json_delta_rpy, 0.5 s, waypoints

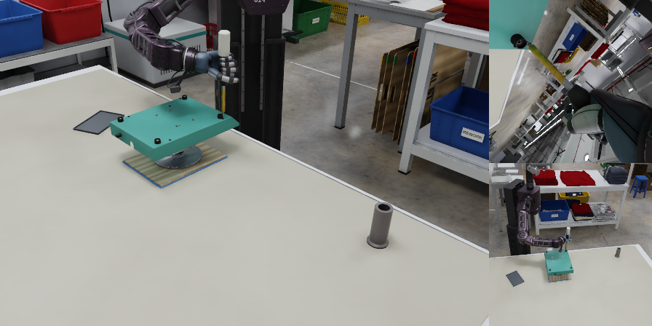R 533 -208 263, 84 54 -8, -55 83 -13, 0, tips 29 54 86, 17 32 56, 5 30 56, -8 27 53, -19 26 51. Base. Camera 1664 -489 705, -83 22 -51, 25 97 1

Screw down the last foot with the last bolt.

{"arm": {"position": {"x": 0.0, "y": -0.1, "z": 10.6}, "rotation": {"roll": -0.2, "pitch": 0.2, "yaw": 0.0}, "thumb": {"thumb_x": -0.5, "thumb_y": 2.1, "thumb_z": -0.7}, "index": {"index_x": 0.7, "index_y": 6.2, "index_z": -9.9}, "middle": {"middle_x": -0.6, "middle_y": 9.6, "middle_z": -6.1}, "ring": {"ring_x": -1.4, "ring_y": 10.9, "ring_z": -8.0}, "little": {"little_x": -0.1, "little_y": 8.0, "little_z": -11.0}}, "base": {"forward": -0.1, "left": 0.0, "turn_left": 0.0}}
